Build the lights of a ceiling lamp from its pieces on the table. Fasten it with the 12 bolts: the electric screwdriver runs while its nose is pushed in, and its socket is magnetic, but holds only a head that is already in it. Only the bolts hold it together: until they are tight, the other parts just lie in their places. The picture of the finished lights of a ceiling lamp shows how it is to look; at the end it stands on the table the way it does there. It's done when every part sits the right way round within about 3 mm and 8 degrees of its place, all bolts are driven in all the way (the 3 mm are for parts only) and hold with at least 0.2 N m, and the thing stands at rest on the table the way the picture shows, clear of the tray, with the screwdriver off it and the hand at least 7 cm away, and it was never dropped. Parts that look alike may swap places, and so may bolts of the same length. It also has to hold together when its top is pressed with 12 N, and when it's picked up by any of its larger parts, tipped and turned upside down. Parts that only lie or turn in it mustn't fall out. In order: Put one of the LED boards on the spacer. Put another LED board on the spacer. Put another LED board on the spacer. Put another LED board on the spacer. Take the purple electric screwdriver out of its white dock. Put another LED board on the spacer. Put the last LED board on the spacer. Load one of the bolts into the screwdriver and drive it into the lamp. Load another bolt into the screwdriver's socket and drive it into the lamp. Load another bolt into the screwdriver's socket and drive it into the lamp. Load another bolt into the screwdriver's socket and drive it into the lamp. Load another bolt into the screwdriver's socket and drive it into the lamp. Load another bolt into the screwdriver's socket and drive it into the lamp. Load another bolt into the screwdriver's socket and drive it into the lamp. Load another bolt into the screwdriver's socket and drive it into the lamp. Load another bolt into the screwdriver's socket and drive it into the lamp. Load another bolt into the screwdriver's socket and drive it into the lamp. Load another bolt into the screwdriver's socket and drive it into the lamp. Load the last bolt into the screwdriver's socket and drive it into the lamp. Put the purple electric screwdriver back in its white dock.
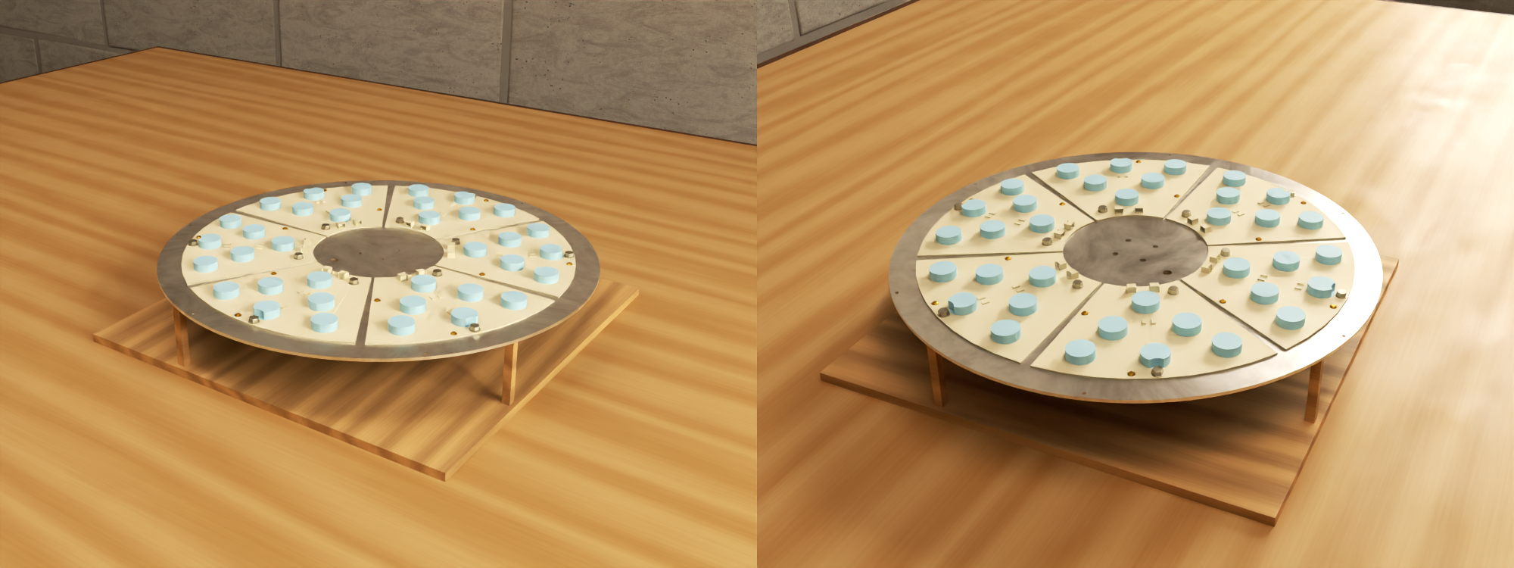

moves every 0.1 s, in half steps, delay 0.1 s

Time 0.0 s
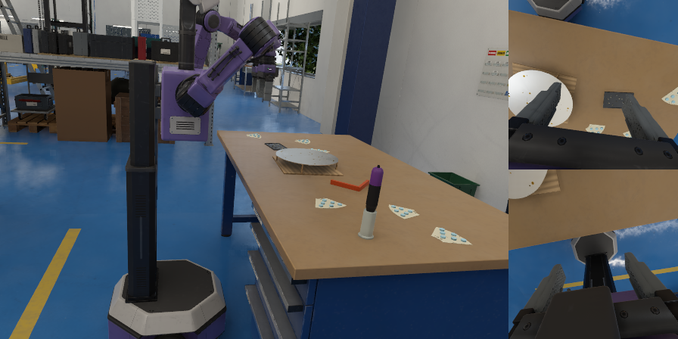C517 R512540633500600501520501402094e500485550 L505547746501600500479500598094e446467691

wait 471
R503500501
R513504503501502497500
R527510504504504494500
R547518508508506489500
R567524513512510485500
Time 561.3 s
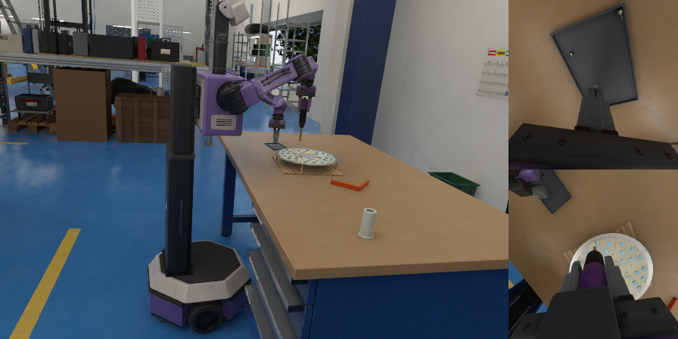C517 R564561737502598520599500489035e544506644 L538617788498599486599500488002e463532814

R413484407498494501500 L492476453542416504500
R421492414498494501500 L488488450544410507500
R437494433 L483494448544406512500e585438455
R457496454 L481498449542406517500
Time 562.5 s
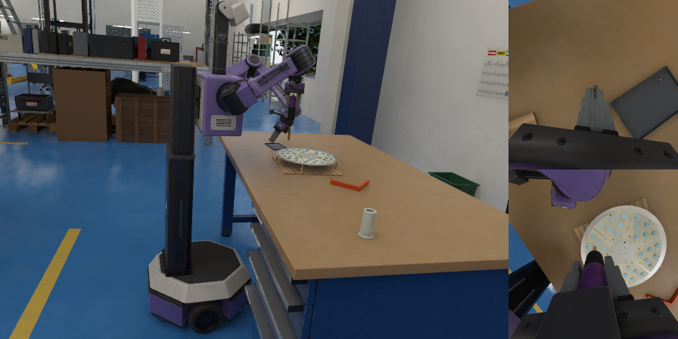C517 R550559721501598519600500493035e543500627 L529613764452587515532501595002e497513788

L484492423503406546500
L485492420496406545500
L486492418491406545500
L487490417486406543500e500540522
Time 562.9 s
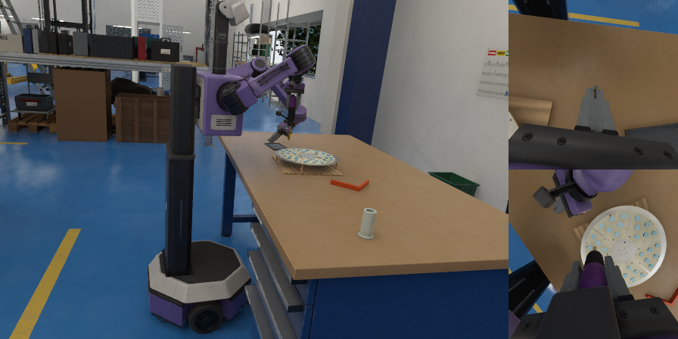C517 R550559721501598519600500493035e543500627 L527611750431571483477501597002e505518782

L488488419480404541500
L493486423476408537500
L496488430474414533500
L501490439475426526500
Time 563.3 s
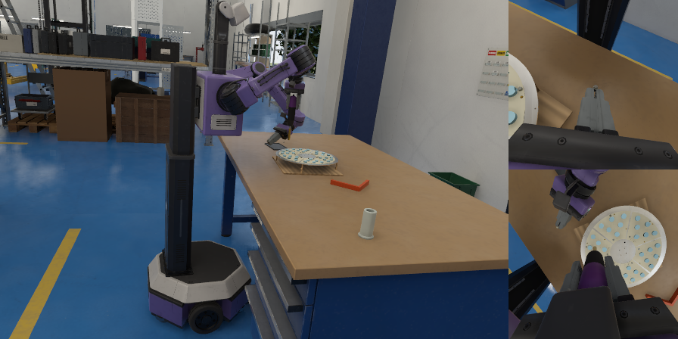C517 R550559721501598519600500493035e543500627 L526609739434555449439501579002e504522785

L503492452479440520500
L503492465484456513500
hold
hold
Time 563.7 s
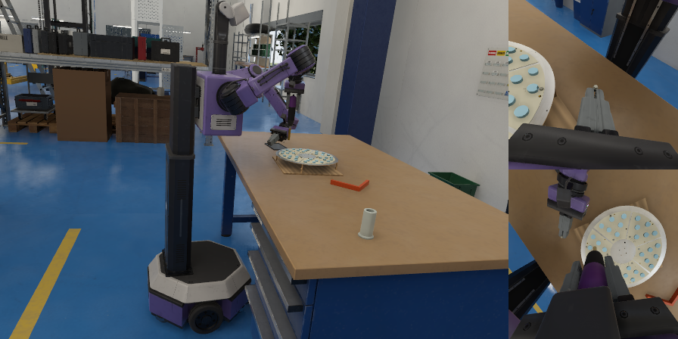C517 R550559721501598519600500493035e543500627 L526608732449542425417500556002e498526793

hold
L499500498
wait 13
R498496501
R489496505
R475496513
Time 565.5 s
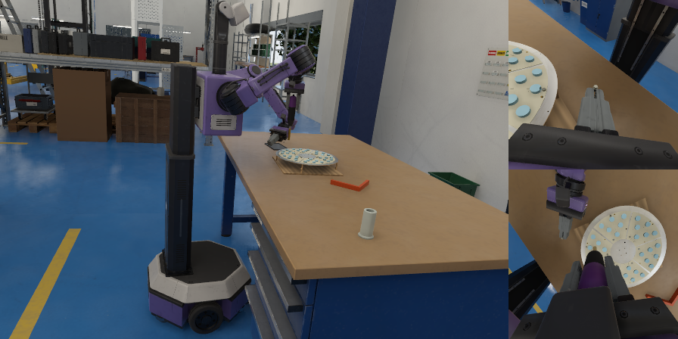C517 R550559721501598519600500493035e543499627 L526608731451541423416501554002e498526794

R449498528
R424498540e486484538
R401498552
R391500559
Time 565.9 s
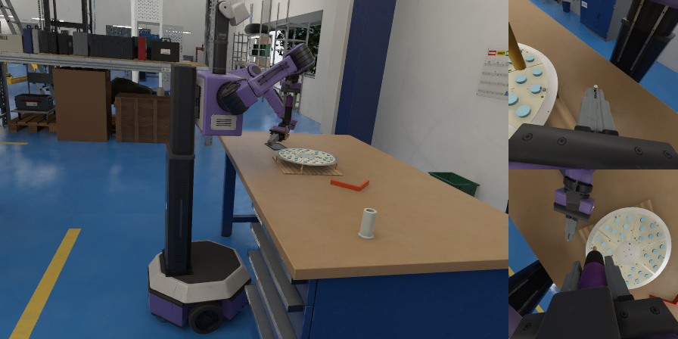C517 R544559724501598519600500493035e542498630 L527608731451541423416501554002e498526794

R401510552500498500500
R422518541
R450520525
R475518513
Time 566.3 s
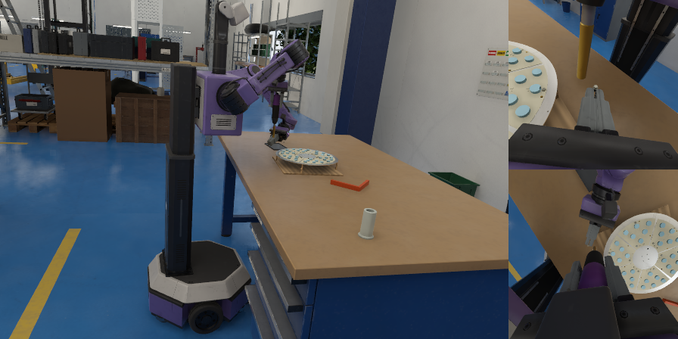C517 R529560733501598519600500493035e538495639 L526608731451541423416501554002e498526794

hold
R496506502 L500498500
hold
hold
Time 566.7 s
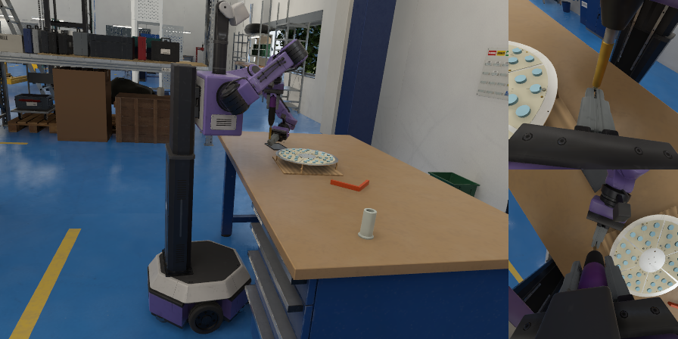C517 R526563734501598519600500493035e537495642 L526608731451541423416501554002e498526794

R499500498
hold
hold
hold
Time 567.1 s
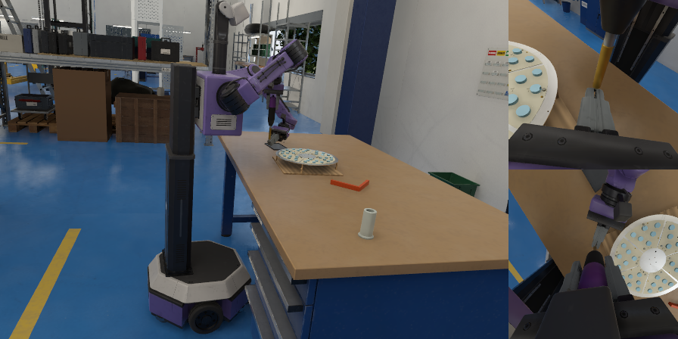C517 R526563734501598519600500493035e537495642 L526608732451541423416501554002e498526794

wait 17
R500498500
R500500500
R500502500e505506502
hold
R500502500500502500500
R501500502500516500500
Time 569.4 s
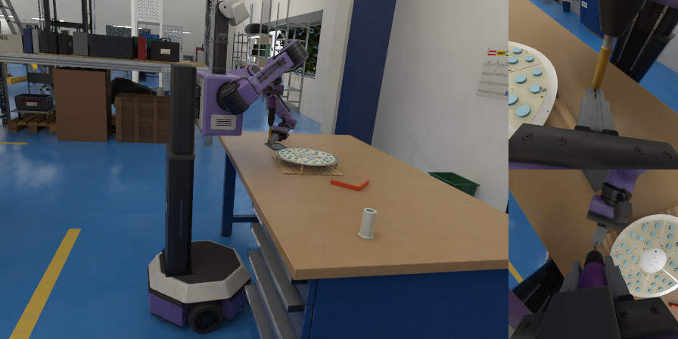C517 R526564734501598519600500493035e538496642 L526608732451541423416501554002e498526794

R501500502502532499500
R500500500502544499500
R499498498502552499500
R500496496502554499500e467470505
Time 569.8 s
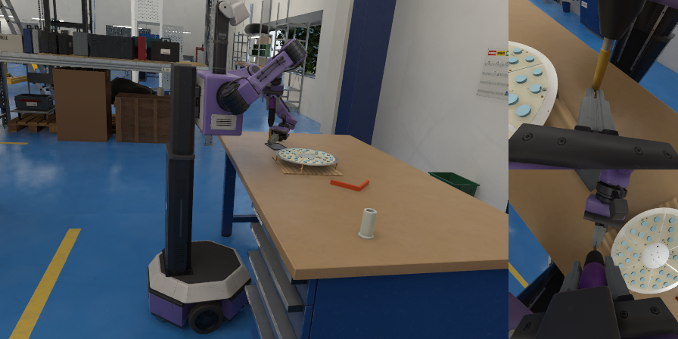C517 R526564735503598518598500482035e536494643 L527608732451541423416501554002e498526794

R502496495502556499500
R504496496502556499500
R507496496500556500500
R506496499500556500500
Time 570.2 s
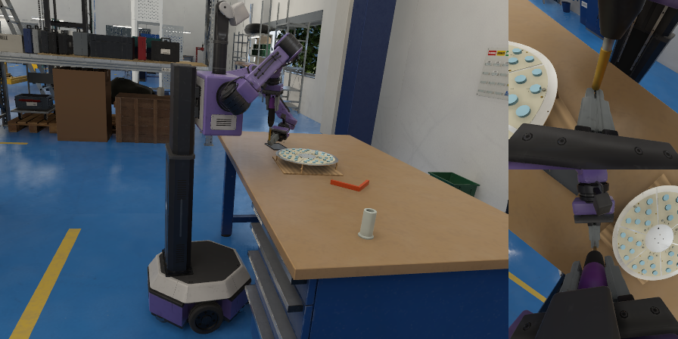C517 R527564734508598517589500455035e531489644 L526608731451541423416501554002e498526794

R505498502500556500500e462478522
R501498502501556497500
R498498501501556497500 L499500498
R499496498501556497500
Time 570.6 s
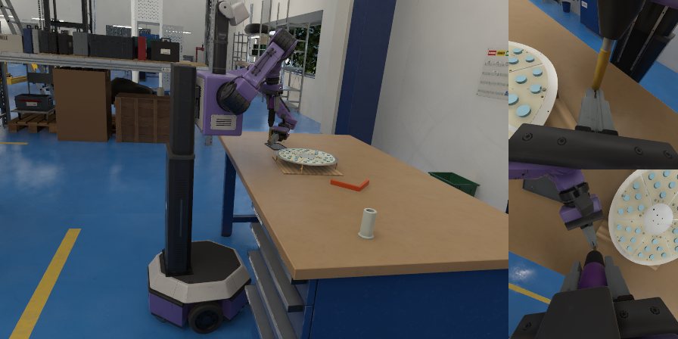C517 R528564734513598513570500428035e523484647 L527608732451541423416501554001e498526794

R500496496501556497500e462482517
R502496495502556499500
R502496495502556499500
R502496495502556499500
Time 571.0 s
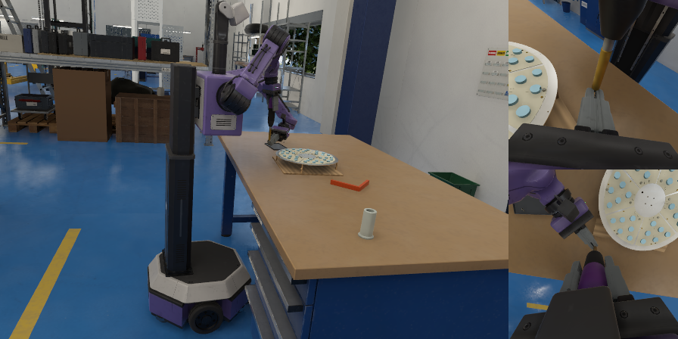C517 R528564734517598508546500411035e517482650 L526608731451541423416501554002e498526794

R501498497502554499500
R499498498502536499500
R498498501502514499500
R500498500502498499500
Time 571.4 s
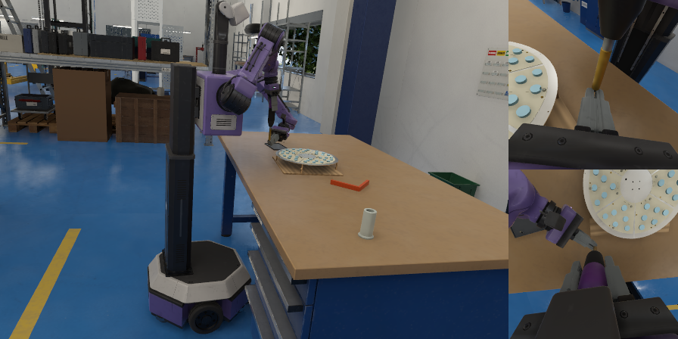C517 R529564733518598504524500403035e513481652 L526608731451541423416501554002e498526794

R500498500502492499500
hold
hold
hold
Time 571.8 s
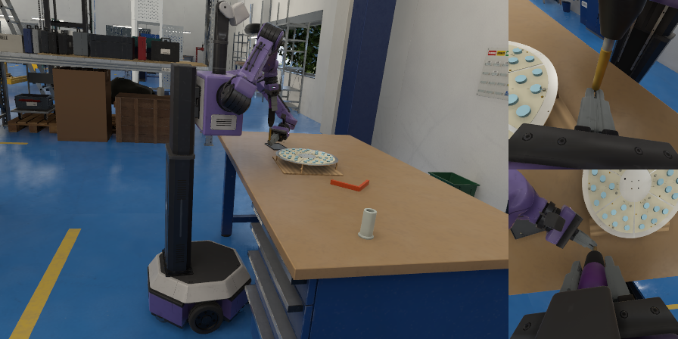C517 R529564733518598505525500403035e513481652 L527608731451541423416501554002e498526794

hold
hold
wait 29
L499500498498500501514
L499500498498500501509
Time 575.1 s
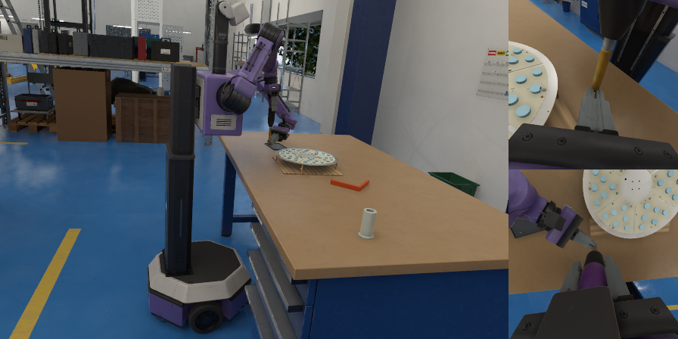C517 R528564733519598505525500403035e513481652 L526608731451541423416501554015e498526794

hold
L500500500500500500500
R499498498498500501500
L504502509
R500498500 L509504522502502499500
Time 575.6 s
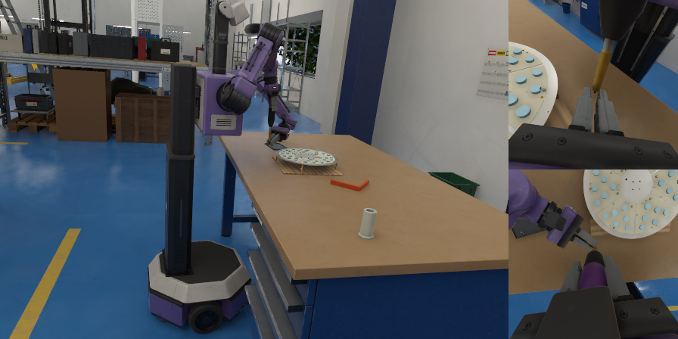C517 R528564733519598505525500403035e513481652 L526608731451540423416501554011e498526794

R502490499 L515508544505512497503
R506480499 L517510565512528492500
R532480497 L510512582521550483495
R562486494e529512490 L501512591525568474500e525482465
